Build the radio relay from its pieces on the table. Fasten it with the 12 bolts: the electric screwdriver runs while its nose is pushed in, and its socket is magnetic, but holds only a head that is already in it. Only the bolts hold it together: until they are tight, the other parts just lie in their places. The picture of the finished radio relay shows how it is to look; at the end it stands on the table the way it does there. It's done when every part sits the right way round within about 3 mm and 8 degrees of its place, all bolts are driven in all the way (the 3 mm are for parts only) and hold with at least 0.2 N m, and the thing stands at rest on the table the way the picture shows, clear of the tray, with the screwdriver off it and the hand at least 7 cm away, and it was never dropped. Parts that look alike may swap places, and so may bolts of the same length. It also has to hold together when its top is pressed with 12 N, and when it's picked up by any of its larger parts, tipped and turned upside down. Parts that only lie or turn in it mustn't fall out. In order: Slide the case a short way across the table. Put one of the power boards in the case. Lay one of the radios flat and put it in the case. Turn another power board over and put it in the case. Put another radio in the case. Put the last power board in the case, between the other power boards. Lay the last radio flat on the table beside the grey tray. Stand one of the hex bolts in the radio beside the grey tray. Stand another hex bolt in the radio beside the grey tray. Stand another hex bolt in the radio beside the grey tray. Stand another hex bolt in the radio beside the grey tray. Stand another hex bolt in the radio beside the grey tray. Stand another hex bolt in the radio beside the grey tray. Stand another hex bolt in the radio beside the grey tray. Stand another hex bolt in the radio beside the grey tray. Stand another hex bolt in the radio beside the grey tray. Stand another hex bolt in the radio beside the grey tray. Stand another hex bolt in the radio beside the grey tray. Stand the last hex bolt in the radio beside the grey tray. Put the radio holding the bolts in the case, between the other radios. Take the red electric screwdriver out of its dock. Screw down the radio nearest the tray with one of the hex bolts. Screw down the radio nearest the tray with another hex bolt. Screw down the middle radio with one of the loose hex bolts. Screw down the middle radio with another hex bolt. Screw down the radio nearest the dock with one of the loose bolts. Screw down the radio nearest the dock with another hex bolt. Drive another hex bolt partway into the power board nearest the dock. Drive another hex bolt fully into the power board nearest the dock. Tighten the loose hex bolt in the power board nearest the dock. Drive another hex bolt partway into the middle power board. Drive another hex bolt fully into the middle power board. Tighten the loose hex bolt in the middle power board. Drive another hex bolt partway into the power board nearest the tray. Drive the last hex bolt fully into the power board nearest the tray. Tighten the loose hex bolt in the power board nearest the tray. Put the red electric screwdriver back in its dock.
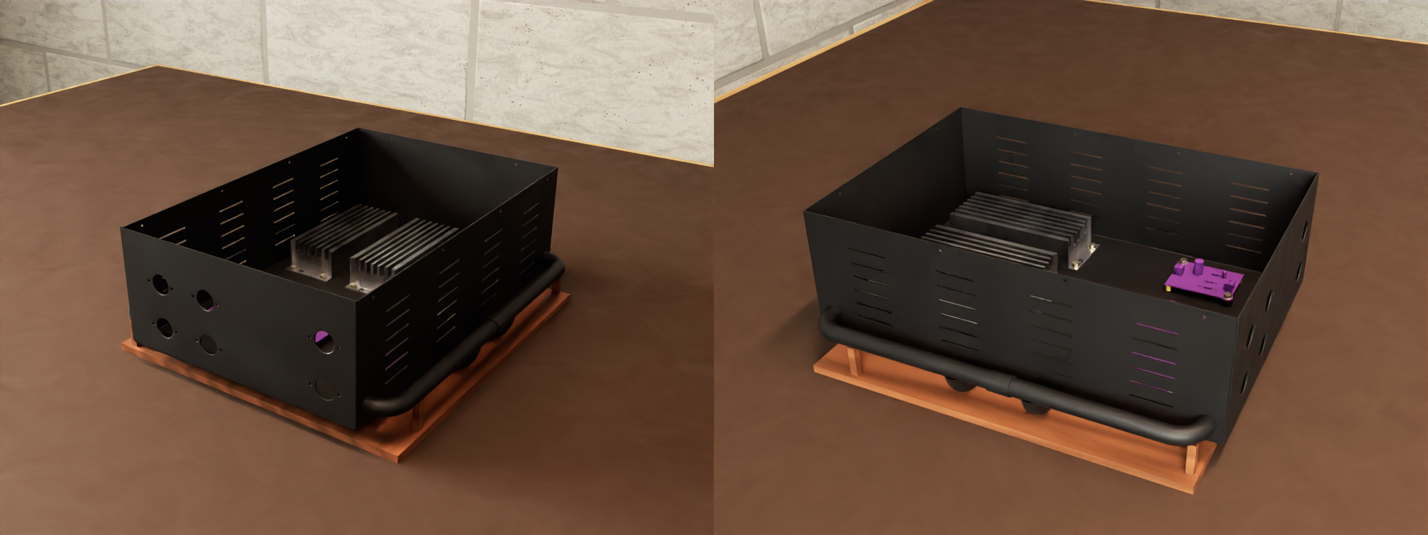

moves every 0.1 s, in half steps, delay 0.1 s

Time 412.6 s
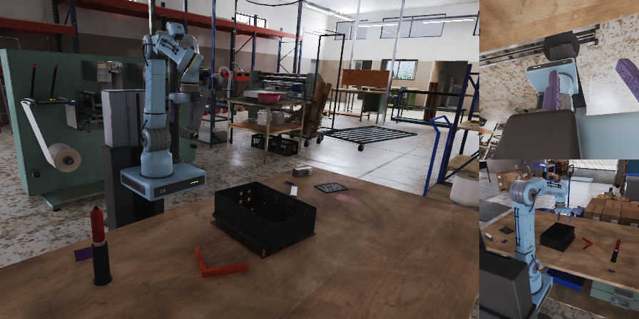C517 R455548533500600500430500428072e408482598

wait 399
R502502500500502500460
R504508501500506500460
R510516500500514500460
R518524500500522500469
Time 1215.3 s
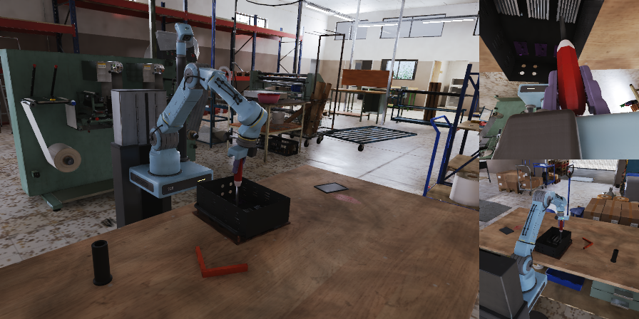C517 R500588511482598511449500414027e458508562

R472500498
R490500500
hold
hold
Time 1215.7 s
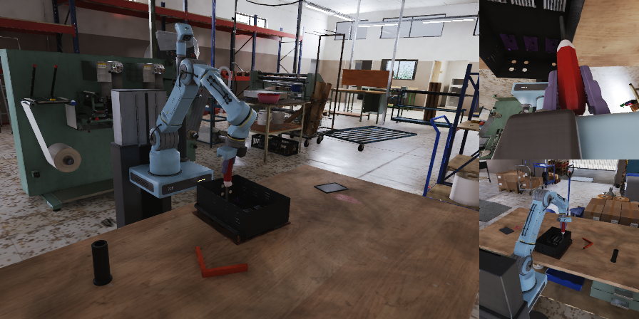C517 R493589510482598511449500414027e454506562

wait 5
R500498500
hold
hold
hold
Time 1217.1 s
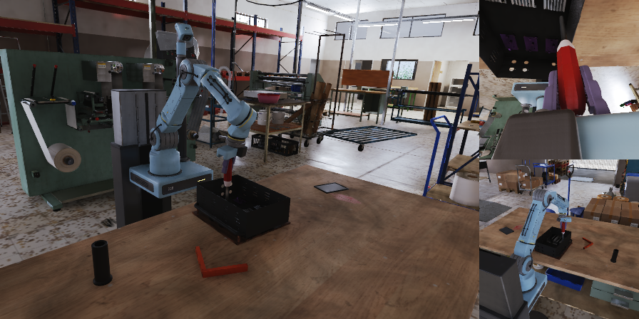C517 R493588510482598511449500414027e454506562

hold
hold
hold
hold
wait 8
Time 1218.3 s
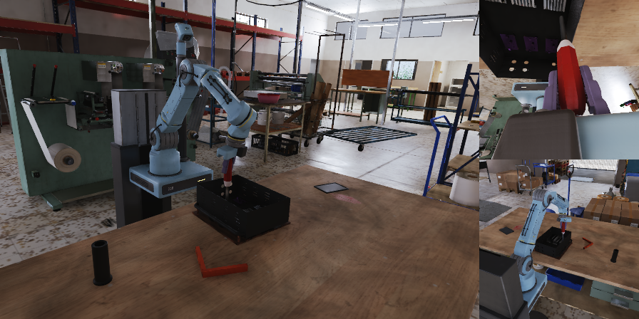C517 R493588510482598511449500414027e454506562

hold
hold
hold
hold
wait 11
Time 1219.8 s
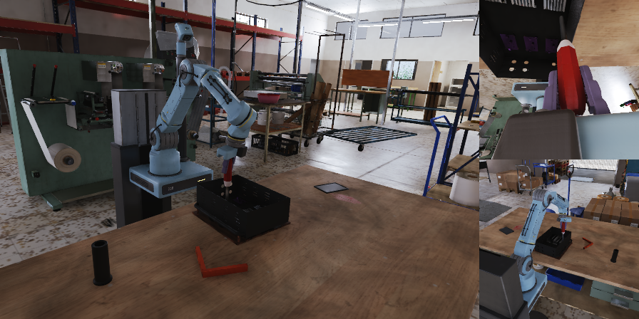C517 R493588510482598511449500414027e454506562

hold
hold
hold
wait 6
R500502500
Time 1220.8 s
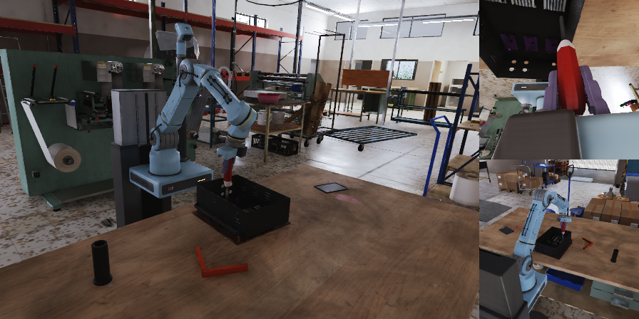C517 R493588510482598511449500414027e454506562

R500510500
R502520498
R502528498
R500530500
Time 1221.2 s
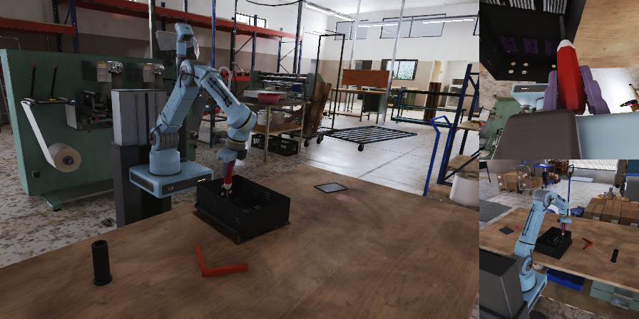C517 R493592510482598511449500414027e455506561

R500522500
R500514500
R500510500
R500506500
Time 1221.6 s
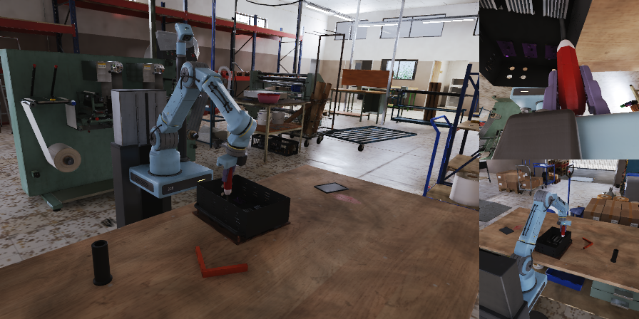C517 R493597510482598511449500414027e456508560

R500502500
R500502500
hold
hold
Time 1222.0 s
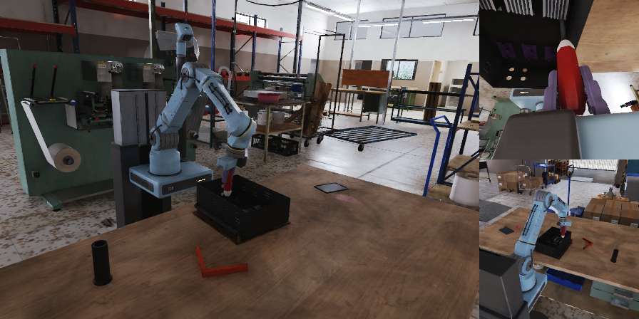C517 R493598510482598511449500414027e456509560

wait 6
R500502500
R500504500
R500506500
R502508500
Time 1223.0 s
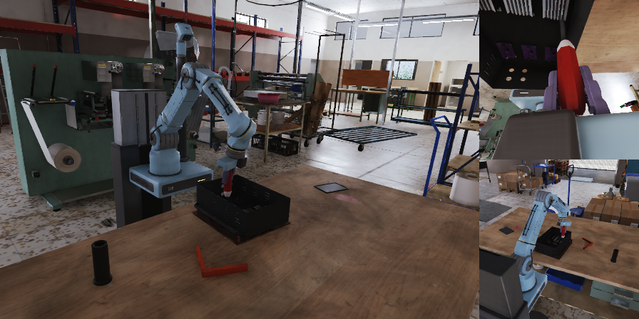C517 R493598510482598511449500414027e457509559

R502512500
hold
R500508502
hold
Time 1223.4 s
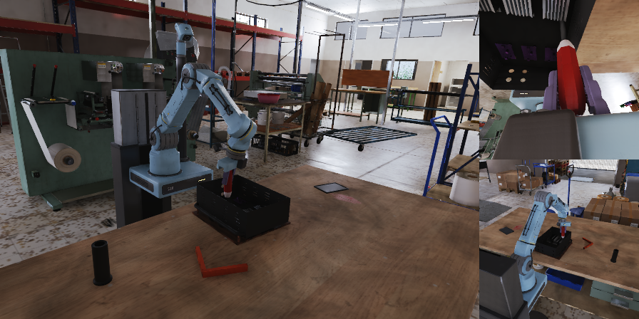C517 R494599510482598511449500414027e457509559

R500508500
hold
R500508500
hold
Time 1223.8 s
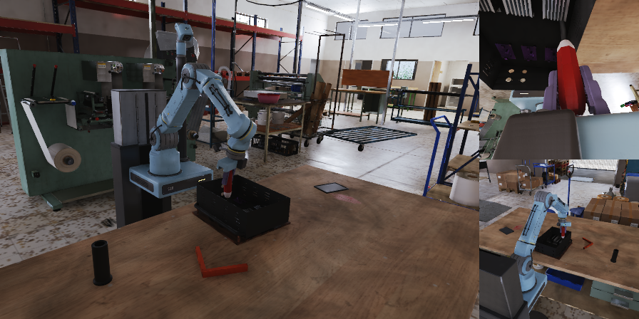C517 R494599510482598511449500414027e457509559

hold
R500510500
hold
hold
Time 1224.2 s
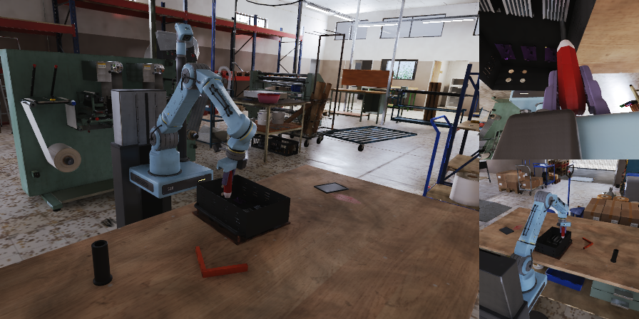C517 R494599510482598511449500414027e457509559

hold
hold
hold
hold
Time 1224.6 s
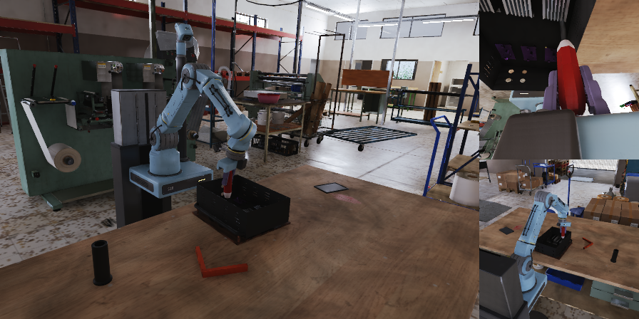C517 R494599510482598511449500414027e457509559

hold
hold
hold
hold
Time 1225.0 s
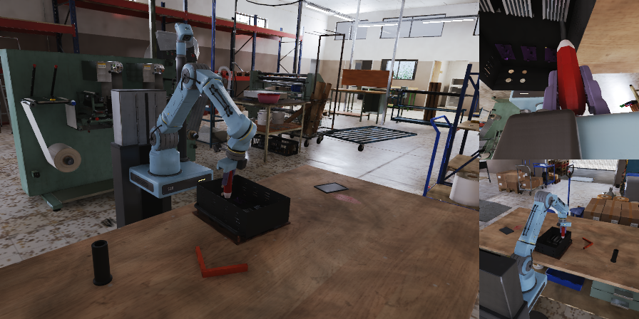C517 R494599510482598511449500414027e457509559

hold
R500508500
hold
hold
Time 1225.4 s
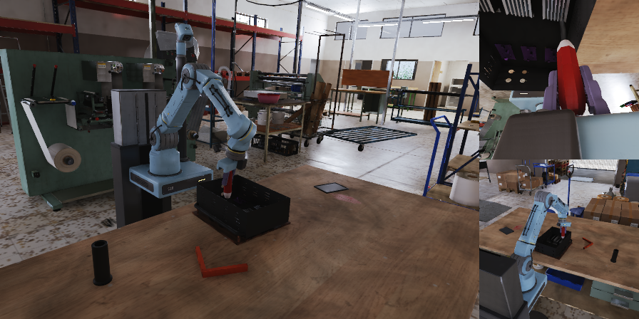C517 R494599510482598511449500414027e457509559

R500508502
hold
R502508500
hold
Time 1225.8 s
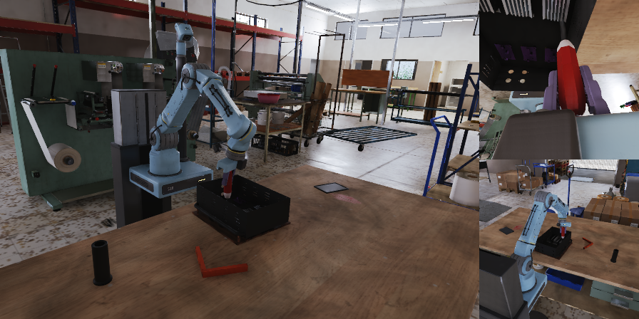C517 R494600510482598510449500414027e457509559

R500508500
hold
hold
hold
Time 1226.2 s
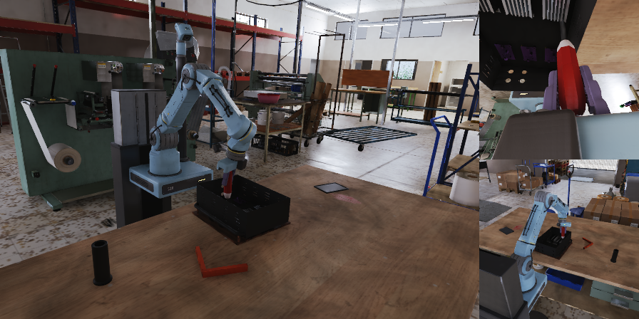C517 R494600510482598511449500414027e457509559

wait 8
R500504500
R500500500
R500498500
hold
R500502500
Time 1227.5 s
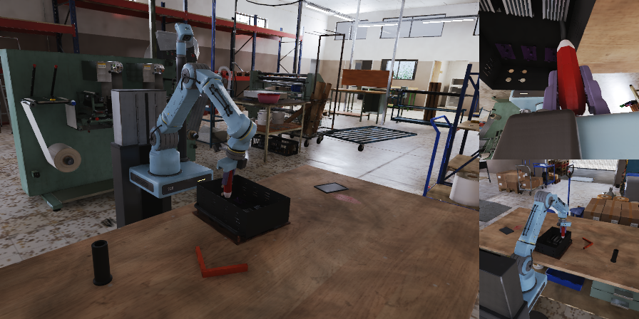C517 R494599510482598511449500414027e457509559

hold
hold
hold
hold
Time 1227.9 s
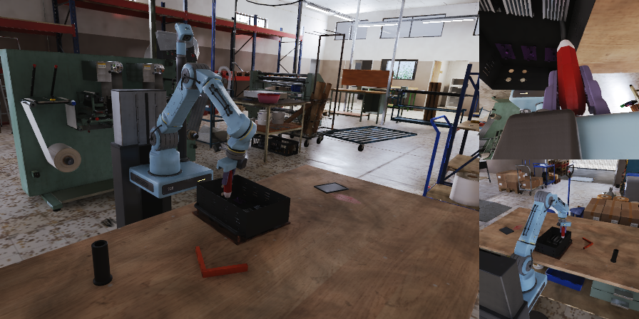C517 R494599510482598511449500414027e457509559

hold
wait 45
R500500500
R500492500
R500482500
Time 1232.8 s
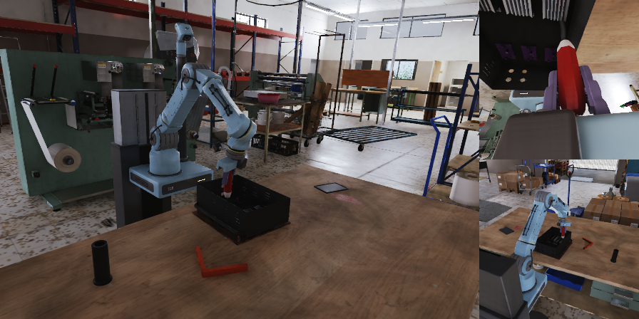C517 R494599510482598511449500414027e457509559

R500460502
R500448502
R498456500
R500472498
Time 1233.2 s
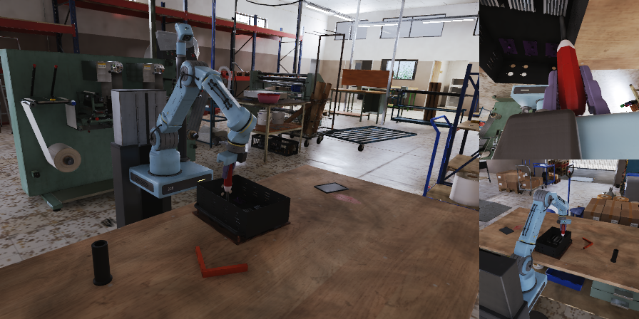C517 R493592510482598511449500414027e455507561

R509484498
R520492500
R541496500
R559492500
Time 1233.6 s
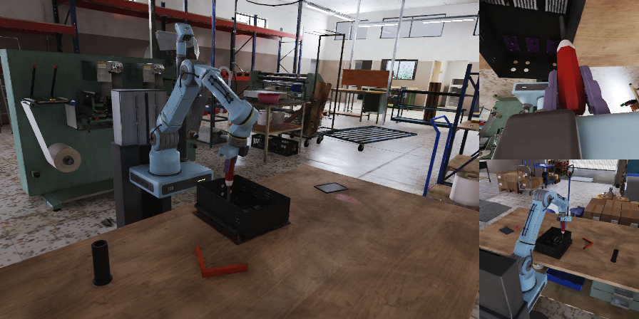C517 R495588510482598511449500414027e456506562

R575490501
R584488500
R582488500
R569490500
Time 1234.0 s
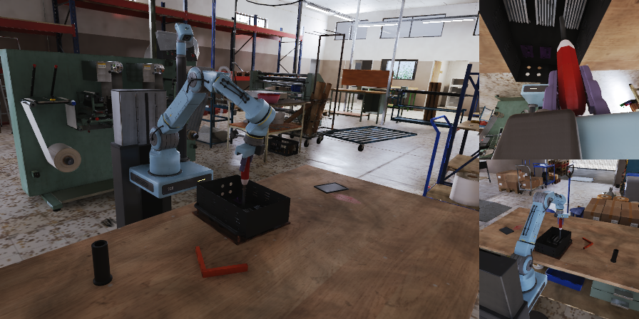C517 R511586510482598511449500414027e464514560

R549492500
R529494500
R514496501
hold
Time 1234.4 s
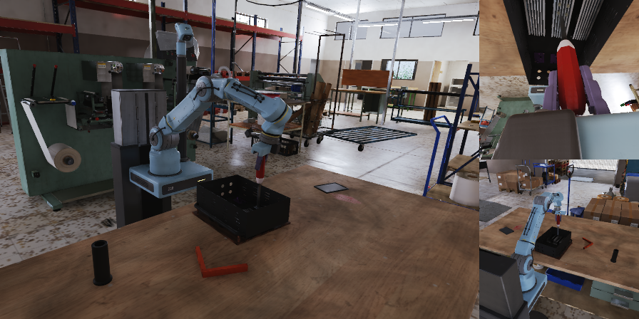C517 R522584510482598511449500414027e472521559

hold
hold
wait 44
R500502502
R497510504
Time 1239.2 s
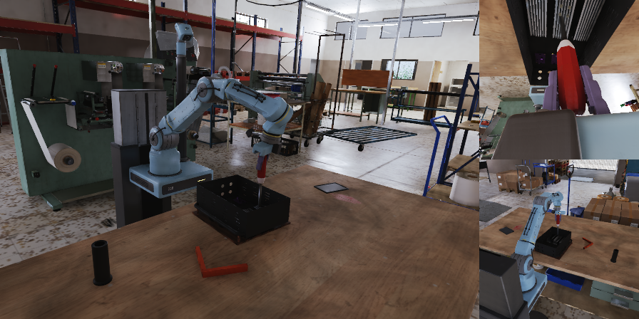C517 R523584510482598511449500414027e472521558

R497520505
R495528505
R497528505
R497522504
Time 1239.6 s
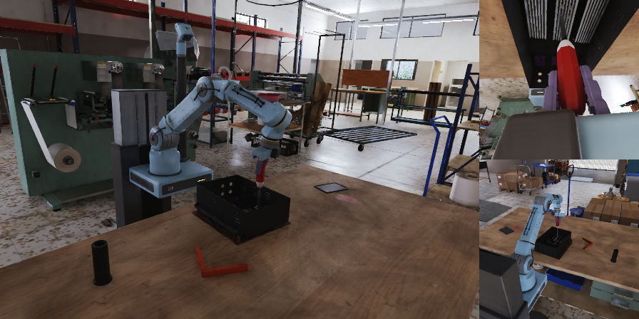C517 R522589511482598511449500414027e472521559

R500518502
R500514500
R502510500
R502508500
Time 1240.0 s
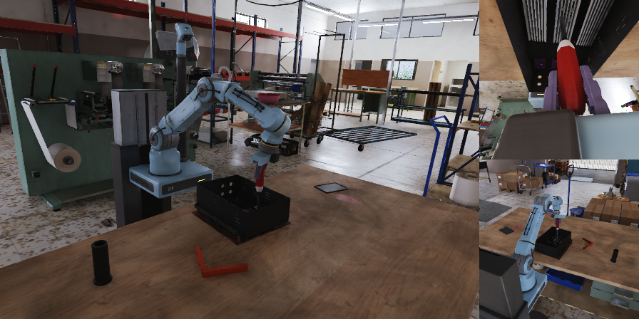C517 R522593512482598511449500414027e472522558

R500510500
hold
R500506500
hold
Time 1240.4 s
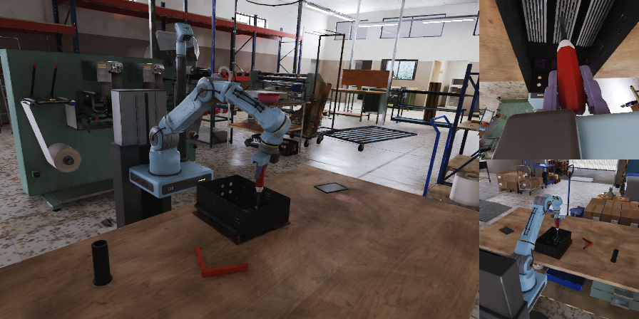C517 R522593512482598510449500414027e472522558

hold
hold
hold
hold
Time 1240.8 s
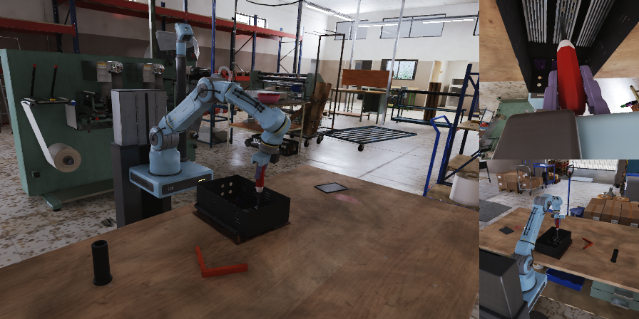C517 R522593512482598510449500414027e472522558

hold
hold
hold
hold
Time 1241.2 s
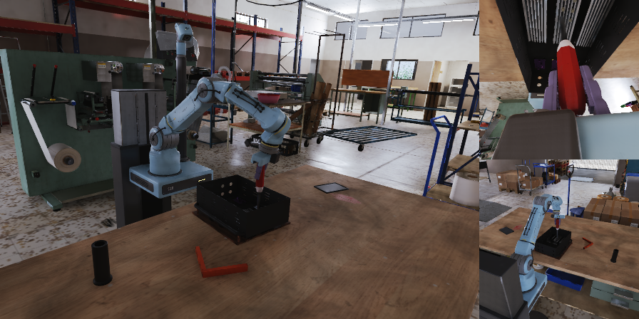C517 R522593512482598510449500414027e472522558

hold
hold
R500506500
R500498500
